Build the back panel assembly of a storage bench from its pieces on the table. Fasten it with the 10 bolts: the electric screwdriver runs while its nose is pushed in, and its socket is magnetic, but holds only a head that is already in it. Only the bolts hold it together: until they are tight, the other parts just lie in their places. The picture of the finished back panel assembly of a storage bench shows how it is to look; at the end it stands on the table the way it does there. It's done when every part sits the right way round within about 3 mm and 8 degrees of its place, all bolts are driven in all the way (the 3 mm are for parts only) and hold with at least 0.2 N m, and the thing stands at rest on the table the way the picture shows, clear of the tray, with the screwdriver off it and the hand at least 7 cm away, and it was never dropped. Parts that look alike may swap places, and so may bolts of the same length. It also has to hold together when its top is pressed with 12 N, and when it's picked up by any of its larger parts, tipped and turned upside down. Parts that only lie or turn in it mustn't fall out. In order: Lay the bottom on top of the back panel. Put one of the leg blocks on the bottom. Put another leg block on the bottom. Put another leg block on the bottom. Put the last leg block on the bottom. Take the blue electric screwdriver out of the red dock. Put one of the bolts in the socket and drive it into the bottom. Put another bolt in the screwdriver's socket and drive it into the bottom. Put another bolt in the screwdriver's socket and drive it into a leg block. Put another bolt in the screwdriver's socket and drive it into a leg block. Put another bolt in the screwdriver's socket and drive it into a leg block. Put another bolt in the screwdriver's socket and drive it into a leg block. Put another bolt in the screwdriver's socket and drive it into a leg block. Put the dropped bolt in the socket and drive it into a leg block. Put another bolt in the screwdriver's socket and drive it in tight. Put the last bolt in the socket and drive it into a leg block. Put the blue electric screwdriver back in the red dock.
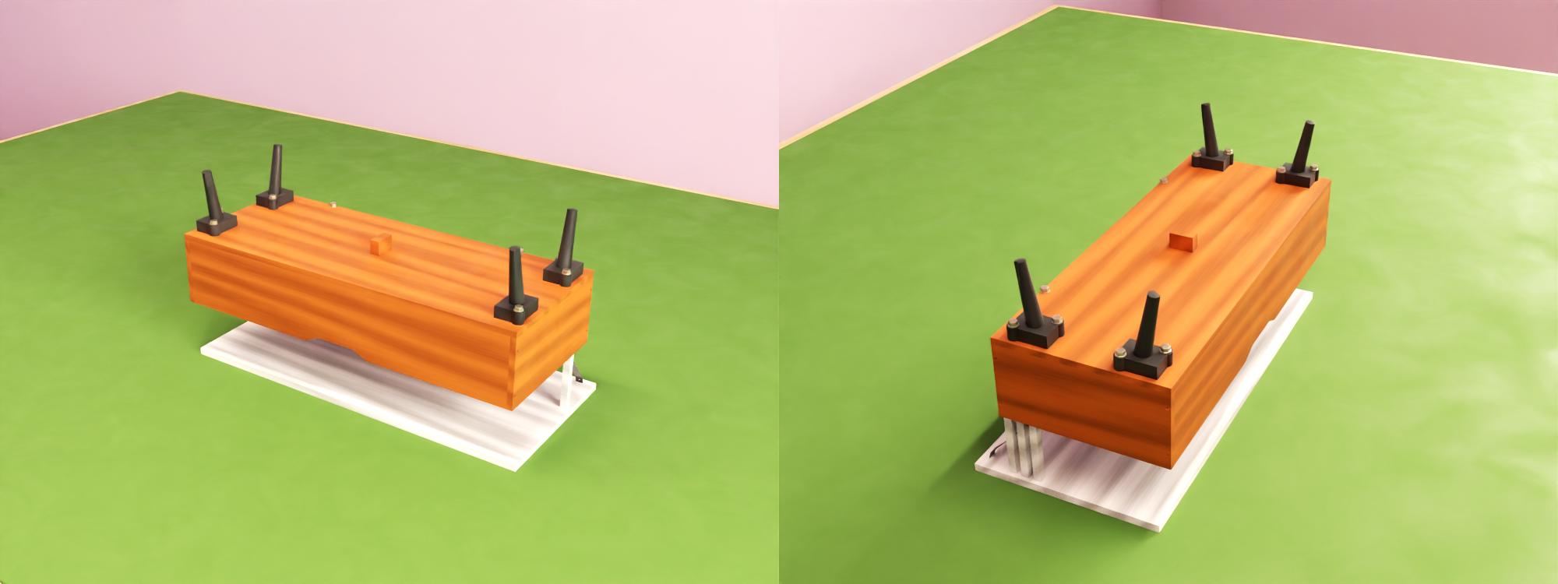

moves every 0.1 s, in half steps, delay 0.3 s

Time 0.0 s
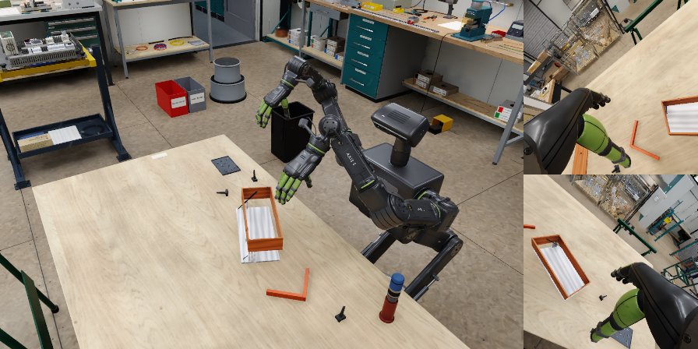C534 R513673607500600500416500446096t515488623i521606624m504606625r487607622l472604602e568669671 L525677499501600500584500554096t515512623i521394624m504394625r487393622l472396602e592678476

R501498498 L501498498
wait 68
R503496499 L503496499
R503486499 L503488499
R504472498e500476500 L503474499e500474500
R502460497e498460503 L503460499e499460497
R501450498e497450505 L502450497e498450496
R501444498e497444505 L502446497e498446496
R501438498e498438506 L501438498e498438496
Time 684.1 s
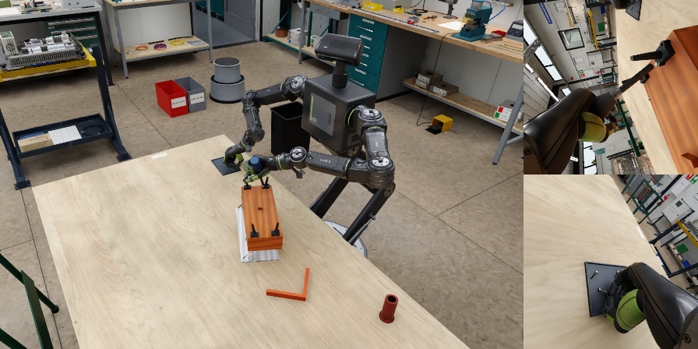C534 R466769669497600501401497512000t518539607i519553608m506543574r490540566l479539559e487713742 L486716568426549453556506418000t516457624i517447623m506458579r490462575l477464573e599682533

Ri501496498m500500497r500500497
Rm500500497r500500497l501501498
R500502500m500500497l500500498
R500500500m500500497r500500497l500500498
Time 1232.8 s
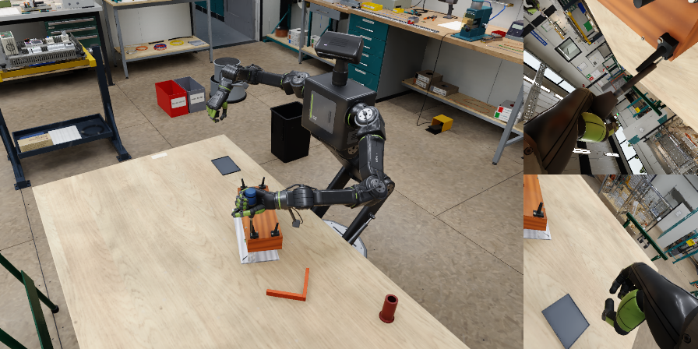C534 R451706668500600500439500421002t518535607i518559608m506543574r490540566l479539560e487684756 L480705504417513446553488416000t516457624i517448623m506458577r490462574l477464571e598707541

L502500499
L501500502
L502500503
hold
L503498501
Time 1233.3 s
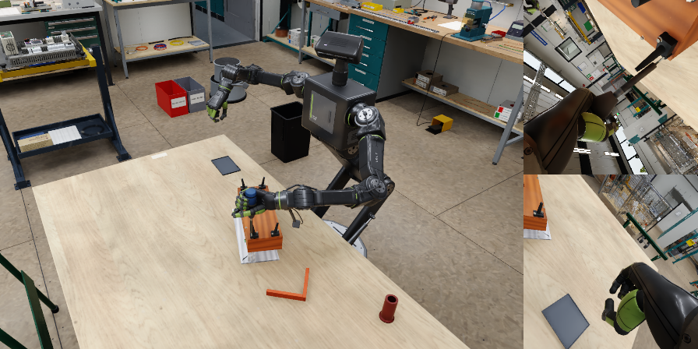C534 R452706668500600500439500421002t518535607i518559608m506543574r490540566l479539560e487684756 L480706504417513446553488416000t516457624i517448623m506458577r490462574l477464571e598707541

hold
hold
hold
hold
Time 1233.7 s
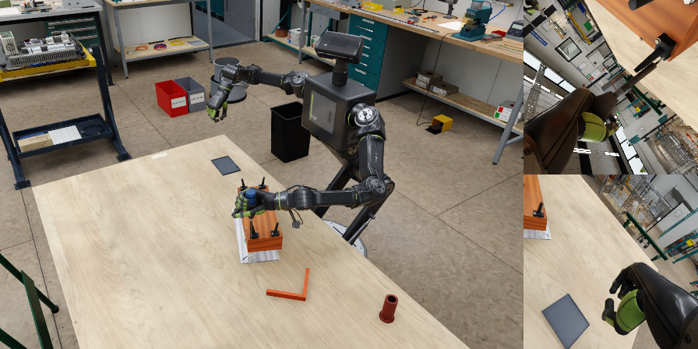C534 R452706668500600500439500421002t518535607i518559608m506543574r490540566l479539560e487684756 L480706504417513446553488416000t516457624i517448623m506458577r490462574l477464571e598708541

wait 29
L503500501
L503502501
L501504502
L502504503
L504504502
L503502501
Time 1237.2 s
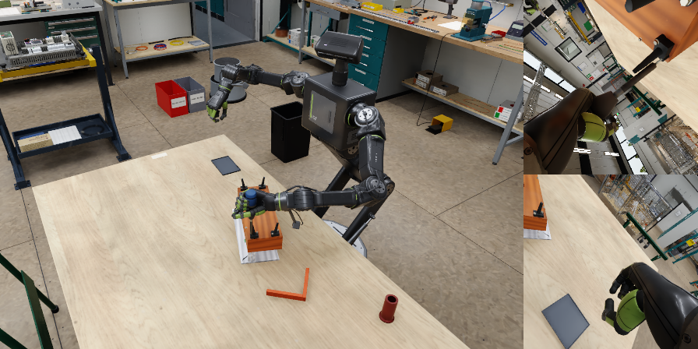C534 R452706668500600500439500421002t518535607i518559608m506543574r490540566l479539560e487684756 L480707504417513446553488416000t516457624i517448623m506458577r490462574l477464571e598708541

L501500502
L502502503
L503504501
L503506501
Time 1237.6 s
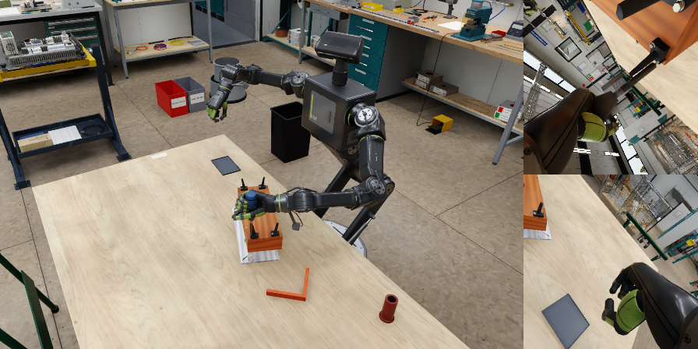C534 R452706668500600500439500421002t518535607i518559608m506543574r490540566l479539560e487684756 L480708504417513446553488416000t516457624i517448623m506458577r490462574l477464571e598709541

L501506502
hold
hold
hold
L504506502
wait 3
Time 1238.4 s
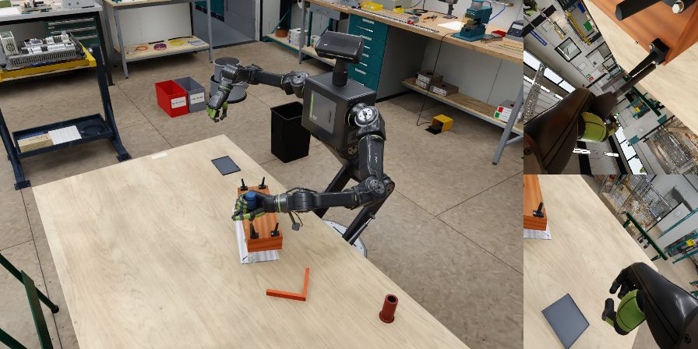C534 R452706668500600500439500421002t518535607i518559608m506543574r490540566l479539560e487684756 L480709504417513446553488416000t516457624i517448623m506458577r490462574l477464571e597709542

L503506501
hold
hold
hold
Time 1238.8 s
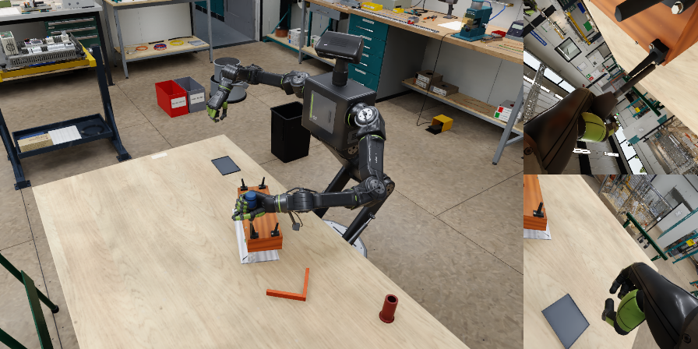C534 R452706668500600500439500421002t518535607i518559608m506543574r490540566l479539560e487684756 L480709504417513446553488416000t516457624i517448623m506458577r490462574l477464571e598709542

L503506501
hold
L504506502
hold
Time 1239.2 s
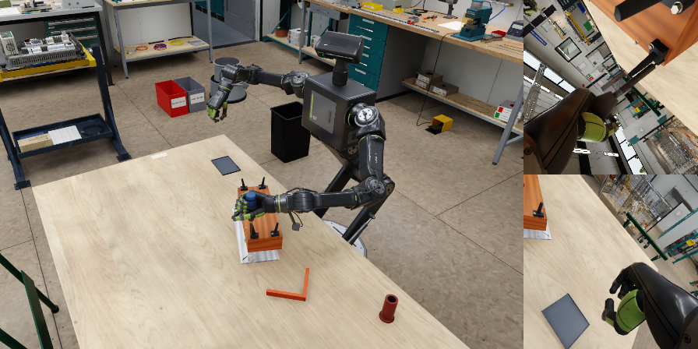C534 R452706668500600500439500421002t518535607i518559608m506543574r490540566l479539560e487684756 L480709504417513446553488416000t516457624i517448623m506458577r490462574l477464571e597709542

hold
L502506503
hold
hold
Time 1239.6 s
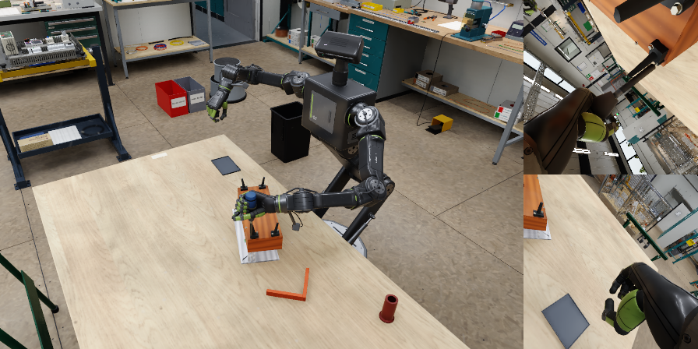C534 R452706668500600500439500421002t518535607i518559608m506543574r490540566l479539560e487684756 L480709504417513446553488416000t516457624i517448623m506458577r490462574l477464571e598709542

hold
L503508501
hold
hold
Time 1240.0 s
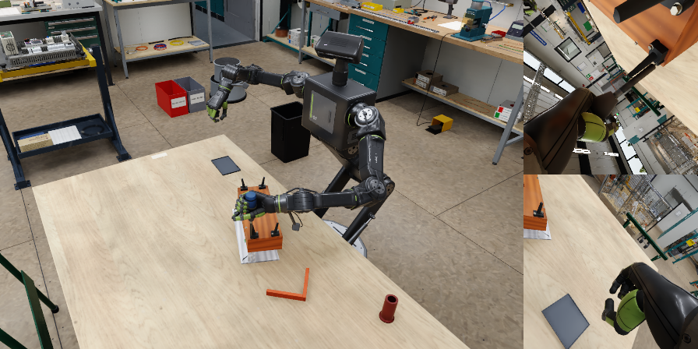C534 R452706668500600500439500421002t518535607i518559608m506543574r490540566l479539560e487684756 L480709504417513446553488416000t516457624i517448623m506458577r490462574l477464571e598709542

hold
L504506502
hold
L502506503
